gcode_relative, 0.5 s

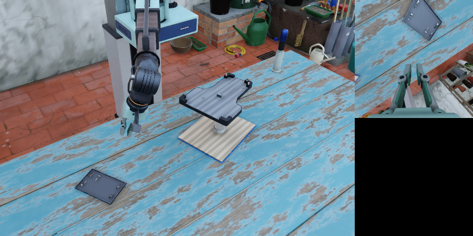R 603 -417 159, -26 -26 -93, -37 -86 35, 12. Base. Camera 1348 -706 878, -63 42 -65, 55 83 0

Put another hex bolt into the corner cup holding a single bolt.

G91 G1 X7.1 Y-66.8 Z-44.3 A7.6 B-5.4 C-18.0 S12.5
